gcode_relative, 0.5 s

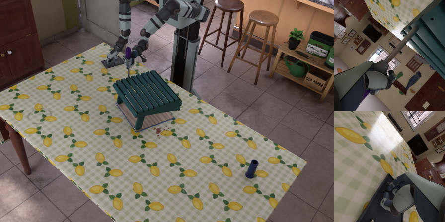R 513 -195 6, 0 0 -100, 95 -32 0, 2, tips 15 29 91, 15 50 92, 6 36 62, -8 34 55. L 723 200 298, 65 76 -10, -75 65 7, 0, tips 29 -52 87, 16 -30 59, 5 -29 58, -8 -26 54. Base. Camera 1823 1338 1449, -58 -44 -69, -65 75 7

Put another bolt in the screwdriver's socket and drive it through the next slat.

T1 G91 G1 X-0.4 Y0.1 Z-6.7 A0.0 B0.0 C0.0 S2.0
